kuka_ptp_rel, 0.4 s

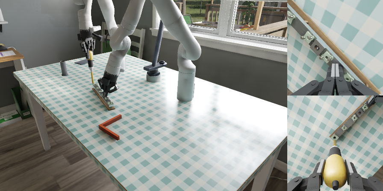R joints -2 19 -40 104 13 61 80, 394 -145 990, 0 2 -100, 85 53 1, 36. L joints 6 39 -32 122 60 11 63, 427 63 816, 18 -30 -94, -46 81 -35, 0. Camera 981 1032 1339, -59 -68 -44, -76 65 -1

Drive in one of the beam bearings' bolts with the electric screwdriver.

R: PTP_REL {A1 0.10, A2 0.22, A3 0.11, A4 0.58, A5 0.22, A6 -0.75, A7 -0.22}
R: GRIP(26.5)
L: PTP_REL {A1 0.28, A2 0.06, A3 0.40, A4 0.03, A5 0.22, A6 -0.28, A7 -0.23}
